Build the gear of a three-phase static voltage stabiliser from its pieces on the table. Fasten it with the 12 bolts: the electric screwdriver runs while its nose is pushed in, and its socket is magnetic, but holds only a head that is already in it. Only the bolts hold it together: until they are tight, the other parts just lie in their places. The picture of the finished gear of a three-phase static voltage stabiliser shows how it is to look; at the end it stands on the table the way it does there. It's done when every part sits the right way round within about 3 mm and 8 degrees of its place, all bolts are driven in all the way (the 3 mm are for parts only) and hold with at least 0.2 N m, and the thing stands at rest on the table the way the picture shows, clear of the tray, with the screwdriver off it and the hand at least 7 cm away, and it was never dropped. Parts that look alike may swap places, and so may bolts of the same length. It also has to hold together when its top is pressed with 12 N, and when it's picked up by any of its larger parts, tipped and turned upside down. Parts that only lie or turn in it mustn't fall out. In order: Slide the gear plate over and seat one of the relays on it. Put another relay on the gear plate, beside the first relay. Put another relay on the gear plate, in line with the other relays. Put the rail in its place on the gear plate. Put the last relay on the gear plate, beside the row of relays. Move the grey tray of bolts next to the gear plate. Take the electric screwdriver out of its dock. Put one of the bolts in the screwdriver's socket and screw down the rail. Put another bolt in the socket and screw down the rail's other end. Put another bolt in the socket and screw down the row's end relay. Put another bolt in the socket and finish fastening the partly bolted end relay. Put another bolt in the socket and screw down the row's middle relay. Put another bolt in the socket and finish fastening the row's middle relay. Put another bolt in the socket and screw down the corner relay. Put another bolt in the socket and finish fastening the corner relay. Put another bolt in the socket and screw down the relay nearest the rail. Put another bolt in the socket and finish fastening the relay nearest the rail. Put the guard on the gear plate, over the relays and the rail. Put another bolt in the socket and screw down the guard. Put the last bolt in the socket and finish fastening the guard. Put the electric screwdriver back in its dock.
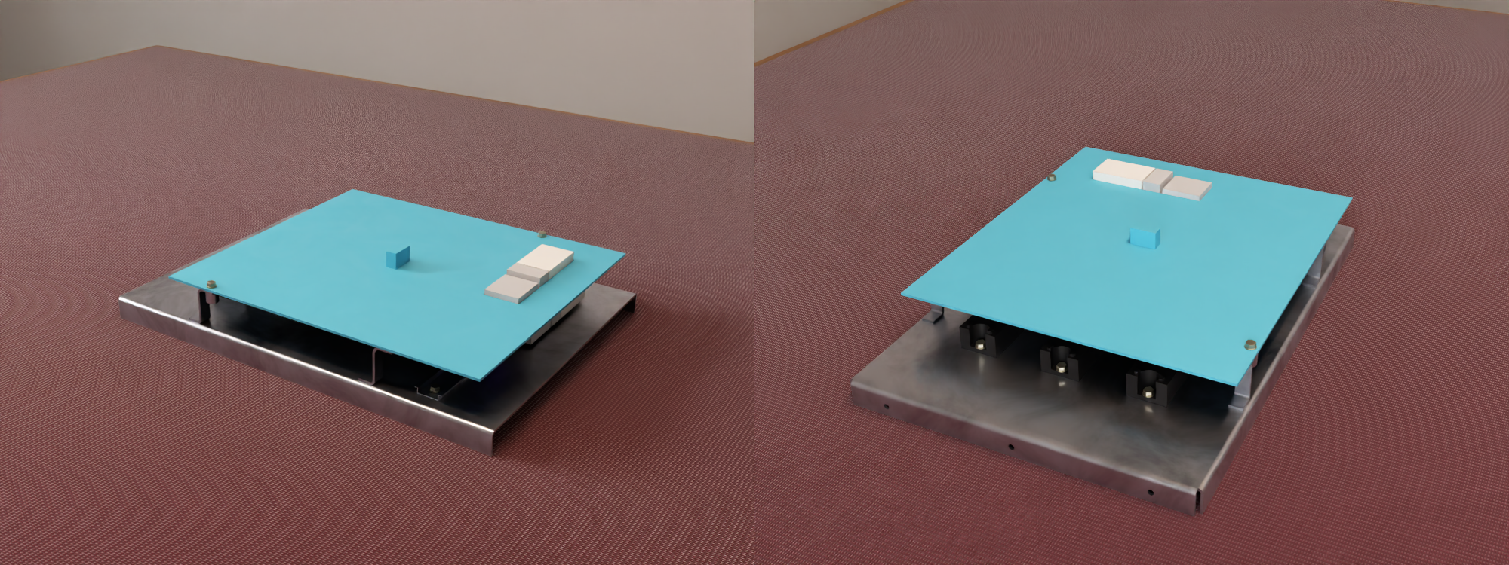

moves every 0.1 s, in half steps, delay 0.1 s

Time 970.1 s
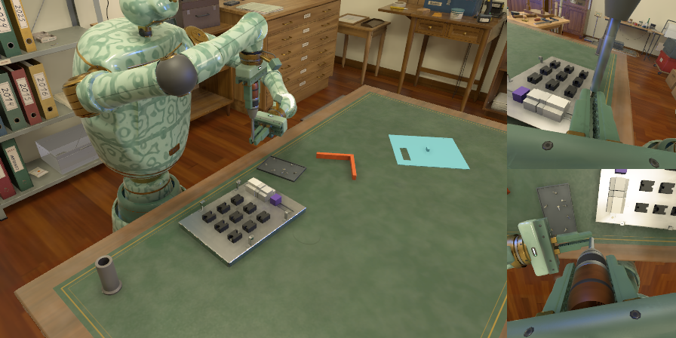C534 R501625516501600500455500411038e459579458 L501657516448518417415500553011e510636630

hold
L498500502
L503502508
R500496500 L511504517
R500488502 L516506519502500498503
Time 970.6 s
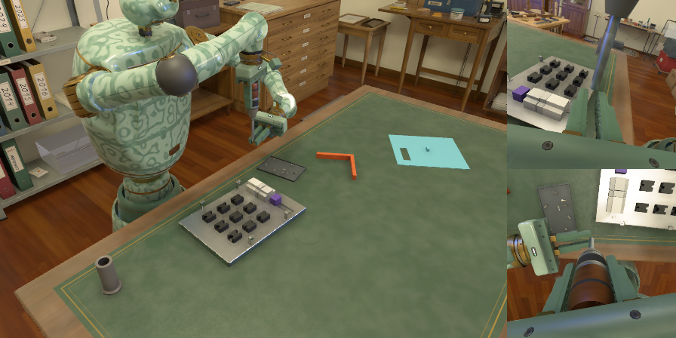C534 R501625516501600500455500411038e459579458 L502658517448518417415500553011e510636632

R498482500 L521510512506500495500
R495478486 L516514475513502491494
R495480465 L511518437519504487500
R493496439 L507516412523502484500
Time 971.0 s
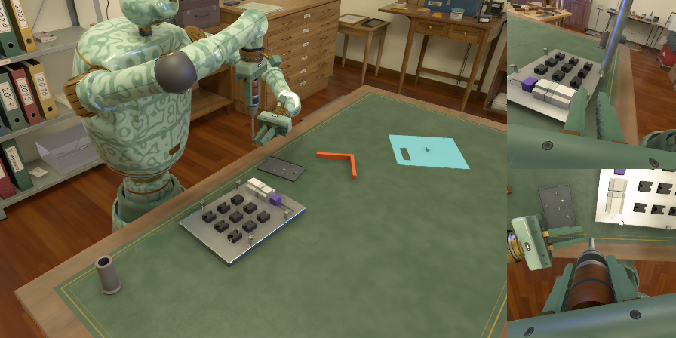C534 R501622514501600500455500411038e457576455 L506661515448526419416500554006e514634625

R490512419 L504514406524502482500
R487522411 L502514402523502484500
R485524407 L502516400525502484500
R487522409 L506518402526502482500
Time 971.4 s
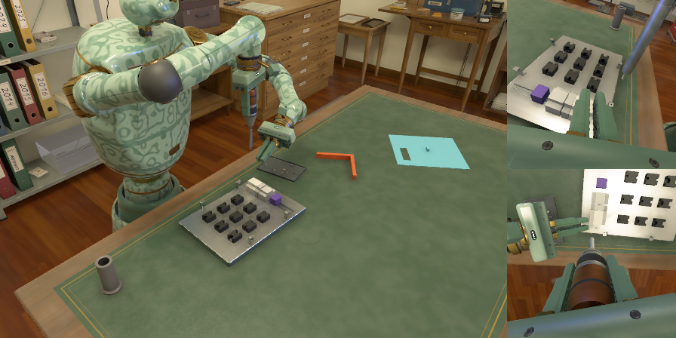C534 R499625496501600500455501411038e449580441 L507665493450546427417500556006e521629601

R487522411 L508516404526502482500
R485522413 L508514406524504482500
R481522412 L508514406523504484500
R483522412 L505520416521502486500
